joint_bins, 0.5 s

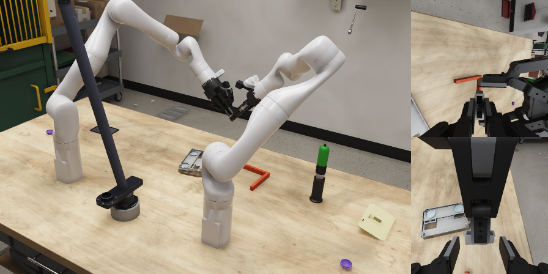R joints -35 48 -61 93 2 49 77, 540 -138 213, 0 65 -76, 100 0 0, 55. L joints 20 40 -7 84 -51 49 9, 542 -101 221, -1 -71 -71, -1 -71 71, 12. Camera -912 -861 917, 77 46 -45, 52 -85 2

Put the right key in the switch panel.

112 116 125 127 121 144 123 163 138 117 141 136 145 128 106 20
